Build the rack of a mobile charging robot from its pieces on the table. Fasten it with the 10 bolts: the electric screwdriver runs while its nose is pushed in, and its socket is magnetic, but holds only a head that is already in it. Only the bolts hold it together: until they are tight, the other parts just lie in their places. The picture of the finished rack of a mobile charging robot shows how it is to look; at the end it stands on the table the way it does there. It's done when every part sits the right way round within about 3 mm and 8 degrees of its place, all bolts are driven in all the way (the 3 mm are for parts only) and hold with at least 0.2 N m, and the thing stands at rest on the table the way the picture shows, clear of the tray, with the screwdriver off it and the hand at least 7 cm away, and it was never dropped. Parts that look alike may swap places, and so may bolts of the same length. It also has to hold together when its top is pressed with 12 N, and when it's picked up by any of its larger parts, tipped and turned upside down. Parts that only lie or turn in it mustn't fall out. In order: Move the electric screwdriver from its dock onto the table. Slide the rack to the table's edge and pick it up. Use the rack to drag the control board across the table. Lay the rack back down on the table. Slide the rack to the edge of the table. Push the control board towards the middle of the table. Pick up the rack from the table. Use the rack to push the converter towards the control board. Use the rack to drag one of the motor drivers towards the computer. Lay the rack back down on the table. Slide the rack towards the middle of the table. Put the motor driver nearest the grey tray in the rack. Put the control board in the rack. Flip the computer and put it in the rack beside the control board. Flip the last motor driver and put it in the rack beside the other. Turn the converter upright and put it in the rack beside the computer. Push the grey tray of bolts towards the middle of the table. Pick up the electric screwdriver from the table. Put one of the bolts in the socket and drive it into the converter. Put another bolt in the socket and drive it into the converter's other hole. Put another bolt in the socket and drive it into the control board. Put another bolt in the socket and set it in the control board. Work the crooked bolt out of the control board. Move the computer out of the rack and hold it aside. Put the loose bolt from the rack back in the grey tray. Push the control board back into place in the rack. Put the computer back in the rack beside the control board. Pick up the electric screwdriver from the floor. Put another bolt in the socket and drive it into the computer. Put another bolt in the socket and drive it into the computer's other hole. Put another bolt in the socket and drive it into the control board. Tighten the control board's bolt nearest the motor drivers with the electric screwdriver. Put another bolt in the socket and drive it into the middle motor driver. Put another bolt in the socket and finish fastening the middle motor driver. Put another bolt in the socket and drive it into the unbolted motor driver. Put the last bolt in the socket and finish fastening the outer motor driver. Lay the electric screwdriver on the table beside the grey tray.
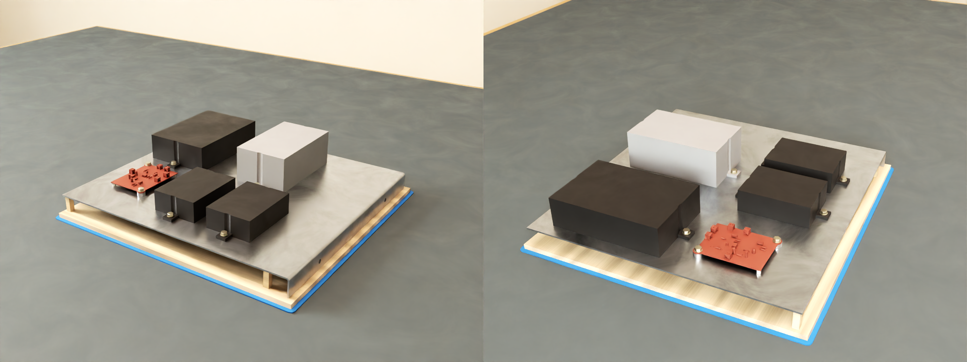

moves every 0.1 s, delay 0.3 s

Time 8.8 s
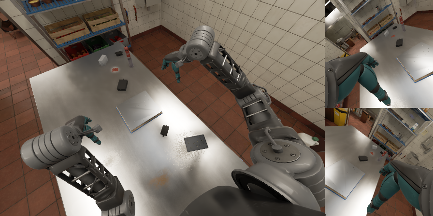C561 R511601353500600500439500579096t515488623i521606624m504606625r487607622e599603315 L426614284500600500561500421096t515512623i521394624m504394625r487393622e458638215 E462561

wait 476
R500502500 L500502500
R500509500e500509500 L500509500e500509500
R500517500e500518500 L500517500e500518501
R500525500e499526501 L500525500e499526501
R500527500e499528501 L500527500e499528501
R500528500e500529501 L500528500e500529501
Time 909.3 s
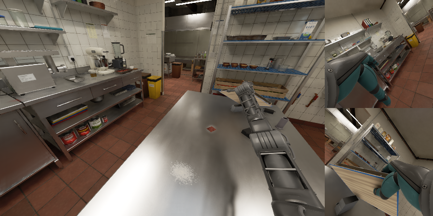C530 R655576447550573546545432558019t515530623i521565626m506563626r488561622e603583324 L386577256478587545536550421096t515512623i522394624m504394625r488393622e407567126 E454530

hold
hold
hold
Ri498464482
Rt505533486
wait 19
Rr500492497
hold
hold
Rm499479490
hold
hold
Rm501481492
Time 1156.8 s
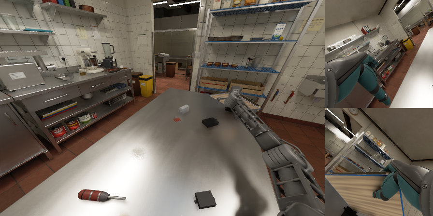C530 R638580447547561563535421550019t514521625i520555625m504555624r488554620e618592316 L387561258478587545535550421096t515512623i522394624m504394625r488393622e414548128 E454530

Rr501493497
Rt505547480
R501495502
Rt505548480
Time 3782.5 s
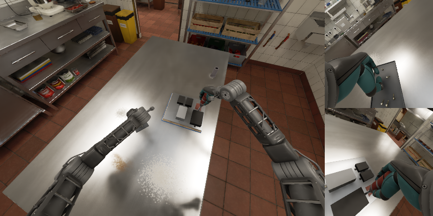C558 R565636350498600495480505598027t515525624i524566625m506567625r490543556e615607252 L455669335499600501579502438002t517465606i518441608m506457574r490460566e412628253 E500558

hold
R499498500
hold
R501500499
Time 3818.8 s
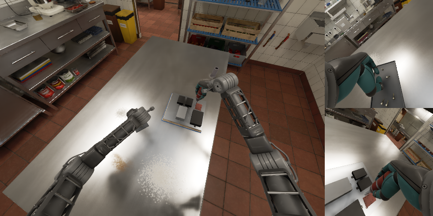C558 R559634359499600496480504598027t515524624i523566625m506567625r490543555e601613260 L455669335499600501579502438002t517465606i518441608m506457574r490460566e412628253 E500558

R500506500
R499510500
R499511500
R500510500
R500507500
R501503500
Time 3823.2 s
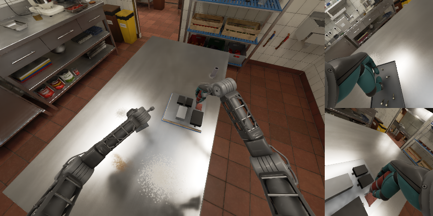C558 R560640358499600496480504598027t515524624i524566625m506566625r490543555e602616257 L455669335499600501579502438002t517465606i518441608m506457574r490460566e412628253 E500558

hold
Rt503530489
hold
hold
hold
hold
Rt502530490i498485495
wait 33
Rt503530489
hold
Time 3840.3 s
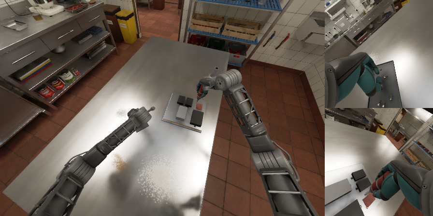C558 R559629358499600496480504598027t515524624i523566625m506566625r490543555e601612261 L456672336499600501579502439002t517465606i518441608m506457574r490460566e414628254 E500558

L501506500
L500502500
hold
hold
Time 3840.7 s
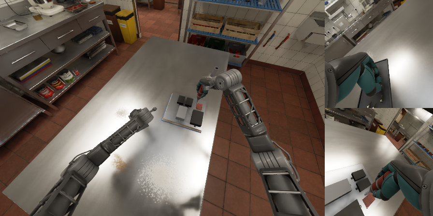C558 R559629358499600496480504598027t515524624i523566625m506566625r490543555e601612261 L458678339499600501579502439002t517465606i518441608m506457574r490460566e417628255 E500558

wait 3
Lt500496500i500504500
L500500500
Rt502530490 Lt500496500i500505500
L500499500i500504500
Li500504500
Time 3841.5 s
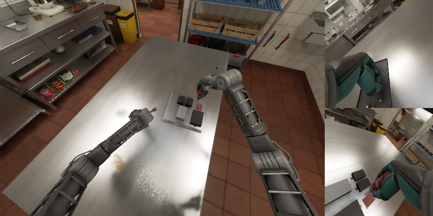C558 R559629358499600496480504598027t515524624i523566625m506566625r490543555e601612261 L458678339499600501579502438001t517465606i518441608m506457574r490460566e417628254 E500558

L500500500t500497500
L500500500t500496500
Lt500501500
Lt501499498i501503498m500500499r500500499
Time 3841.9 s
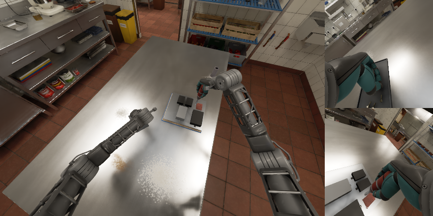C558 R559629358499600496480504598027t514524624i523566625m506566625r490543555e601612261 L458678339499600501579502438000t517461606i519447608m507457574r490460566e417628254 E500558

Lt501497497i501506496m500500497r500500497
Lt501495497
Lm500500497r500500497
Lt500494497i501506497m500500497r500500497
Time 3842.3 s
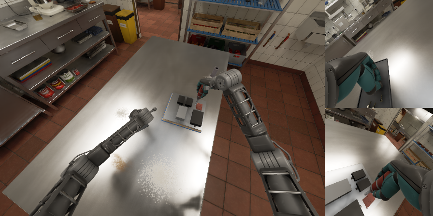C558 R559629358499600496480504598027t514524624i523566625m506566625r490543555e601612261 L458678339499600501579502438000t517460606i519447608m507457574r490460566e416628254 E500558

Lm500500497
Lm500500497r500500497
Lt501495497i501505497m500500497
L500498500t501496498i501504497m500500497r500499497
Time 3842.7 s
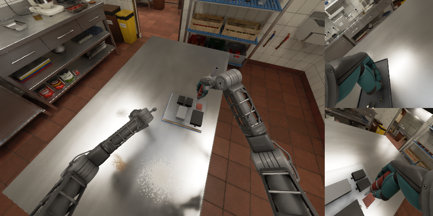C558 R559629358499600496480504598027t514524624i523566625m506566625r490543555e601612261 L458678339499600501579502438000t518460606i519448608m507457570r490460562e416628254 E500558

L500495500t501497499i501503498m500500497
L500491500t500497499m500499498
L500489501t500498499i500502499r500499500
L500491501m500500501
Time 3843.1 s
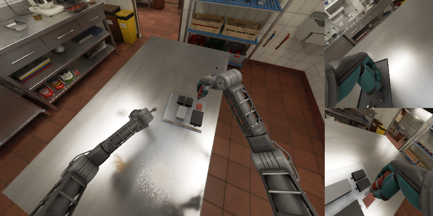C558 R559629358499600496480504598027t514524624i523566625m506566625r490543555e601612261 L458677338499600501579502438000t518461606i519448608m507456566r490459559e416628254 E500558

Lm500500502r500500502
L500499500
Lm500500502
Lt500499499r500500501
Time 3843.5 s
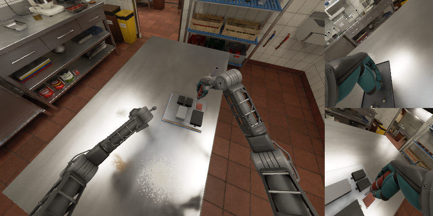C558 R559629358499600496480504598027t514524624i523566625m506566625r490543555e601612261 L458674339499600501579502438000t518461606i519448608m507456565r490458558e416627255 E500558

Lm500500502r500500501
hold
Li500501499r500500501
hold
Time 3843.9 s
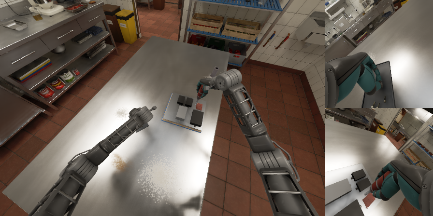C558 R559629358499600496480504598027t514524624i523566625m506566625r490543555e601612261 L458674338499600501579502438000t518461606i519448608m507456567r490458560e416627255 E500558

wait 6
Lm500500501
L500500499500503500500
L500500495499509500500
L500500491499514501500
L500500489500517501500
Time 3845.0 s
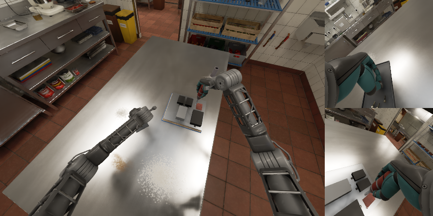C558 R559629358499600496480504598027t514524624i523566625m506566625r490543555e601612261 L458674338499600501579502438000t518461606i519448608m507456569r490458561e416627255 E500558

L500500489500519501500
L500501488499519500500e475494490
L500501488499519500500
L500500489500519500500
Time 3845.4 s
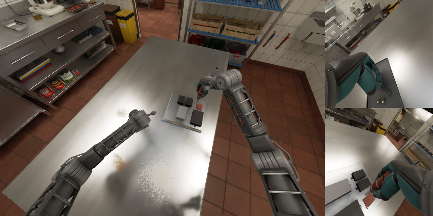C558 R559629358499600496480504598027t514524624i523566625m506566625r490543555e601612261 L458674335498600501564502424000t518461606i519448608m507456569r490458561e410627252 E500558

L500500488500519501500
L500500488500519501500
L500500488499520500500
L500500488499520500500
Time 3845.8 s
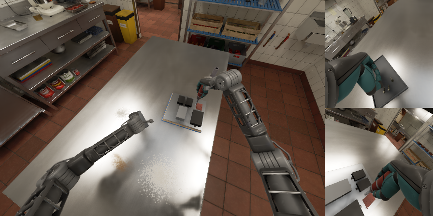C558 R559629358499600496480504598027t514524624i523566625m506566625r490543555e601612261 L458674330497600501541502409000t518461606i519448608m507456569r490458561e400625247 E500558

L499500488500519501500
L500500488500519501500
L500499488500519500500
L500500488500519500500
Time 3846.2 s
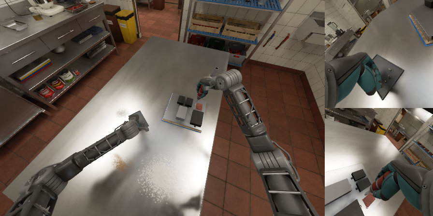C558 R559629358499600496480504598027t514524624i523566625m506566625r490543555e601612261 L458674325496600501514502401000t518461606i519448608m507456569r490458561e392622243 E500558

L500500488500519501500e482485494
L500500488500519501500
L500499489500520500500
L500500489500520500500
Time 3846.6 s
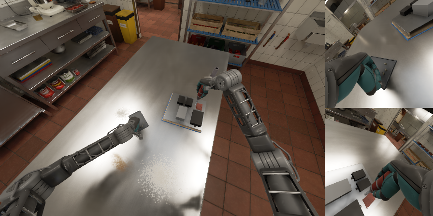C558 R559629358499600496480504598027t514524624i523566625m506566625r490543555e601612261 L458674319496600503487502401000t518461606i519448608m507456569r490458561e384618239 E500558

L500500489500519500500
L501500488500519501500
L501500488500519501500
L501499488500519500500
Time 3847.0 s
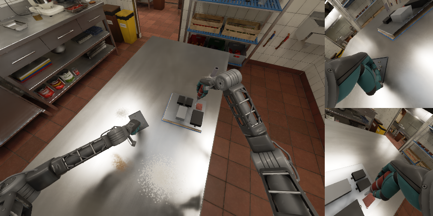C558 R559629358499600496480504598027t514524624i523566625m506566625r490543555e601612261 L458674315496600505460502409000t518461606i519448608m507456569r490458561e378612237 E500558

L500499488500519500500
L500500488501519500500
R498496499499500502500 L500500488501520500500i500502499
R493490495496499505500 L501500488500520500500
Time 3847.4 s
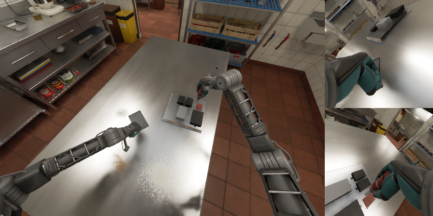C558 R559629358499600496480504598027t514524624i523566625m506566625r490543555e601612261 L458674310496600506437502423000t518461606i519448608m507456569r490458561e374606236 E500558

R485488491492498509500 L500500489500519501500
R477492486489497512500t503530490 L500500489501519501500
R472499482488497514500 L500500488501519500500
R469504479488497514500 L500500487500520500500
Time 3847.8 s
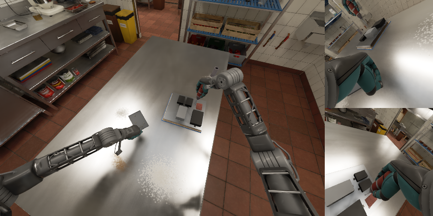C558 R557626357495600492479506598027t514524624i523566625m506566625r490543555e601612261 L458674304498600508418503443000t518461606i519448608m507456569r490458561e371601235 E500558

R468508479487496515500 L501501487500520500500
R467510480487496515500 L501500488501520500500
R467513479487496514500e489512496 L501500488501519500500e500495504
R466516478488497514500 L500500487501519501500
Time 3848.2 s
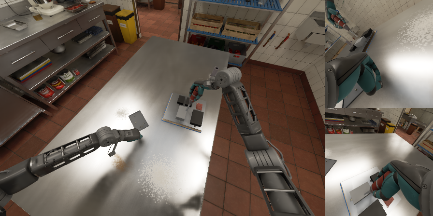C558 R544627348477594475472518594027t514524624i523566625m506566625r490543555e597614262 L458674299499600510405503468000t518461606i519448608m507456569r490458561e369598236 E500558

R466518479488497514500 L500500487501520501500
R465521479487496515500 L500500487500520500500
R464524478487496515500 L501500488500519499500
R463527478488497514500 L501500487500519500500
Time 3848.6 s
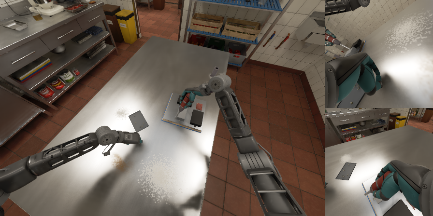C558 R530632339460582458463528589027t514524624i523566625m506566625r490543555e592619261 L459674294502599512400502495000t518461606i519448608m507456569r490458561e369596237 E500558

R462527477488497514500 L501500487501520500500
R461526476488496514500 L500500487501520500500
R459523475488496514500e481514488 L500500488501519500500
R457521474488497514500e486510490 L500500488500519500500
